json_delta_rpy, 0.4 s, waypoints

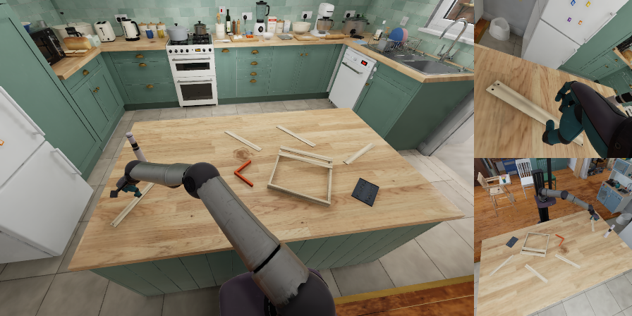R 572 569 55, 0 0 -100, 49 87 0, 27, tips 16 18 106, 16 76 107, 6 43 74, -10 40 66, -22 39 60. Base. Camera 23 146 790, 70 -9 -71, -13 -99 0

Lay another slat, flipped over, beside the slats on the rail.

{"arm": {"position": {"x": 1.0, "y": 0.1, "z": -61.3}, "thumb": {"thumb_x": -0.1, "thumb_y": -0.3, "thumb_z": -0.1}, "index": {"index_x": -0.3, "index_y": -0.1, "index_z": -0.2}, "middle": {"middle_x": -0.8, "middle_y": 0.0, "middle_z": 0.1}, "ring": {"ring_x": -0.8, "ring_y": 0.0, "ring_z": 0.0}, "little": {"little_x": 0.7, "little_y": -0.1, "little_z": -0.2}}, "base": {"forward": 0.0, "left": -0.1, "turn_left": 0.0}}
